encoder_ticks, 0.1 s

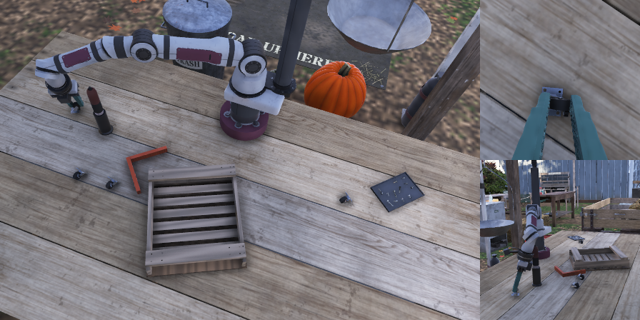R joints 64 75 36 -45 82 -108, 176 -553 35, -30 -17 -94, -49 87 0, 22. Camera 806 200 986, -54 -13 -83, -33 94 7
2776,2903,2461,1535,2977,814,22

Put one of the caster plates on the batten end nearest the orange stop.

2758,2877,2486,1530,2991,861,0
